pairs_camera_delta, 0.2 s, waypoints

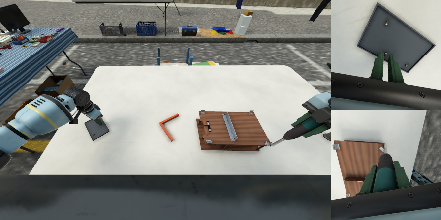R 479 66 413, 1 62 79, 27 76 -60, 33. L -379 70 675, 0 62 78, -86 -40 32, 11. Base. Camera 614, 0 -62 -78

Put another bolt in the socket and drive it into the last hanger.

R: position x=-5 y=-1 z=+0 rotation rx=+0.3 ry=-0.2 rz=+0.1 grip=-33 | L: position x=+0 y=+0 z=-1 | base forward=+0 left=+0 turn_left=+0.0
